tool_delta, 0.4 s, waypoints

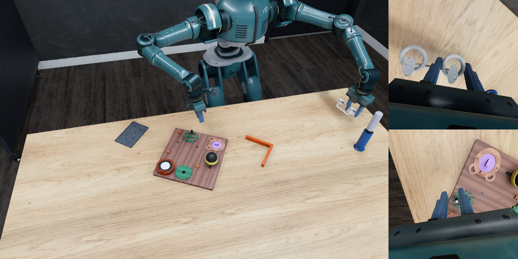R 21 938 993, 18 98 3, 32 -3 -95, 23. L 774 992 1092, -1 100 0, 48 1 -88, 47. Base. Camera 1044, 0 72 70, 100 1 0

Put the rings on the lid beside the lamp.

R617502460491548487500 L408455457529468491491 B500500500
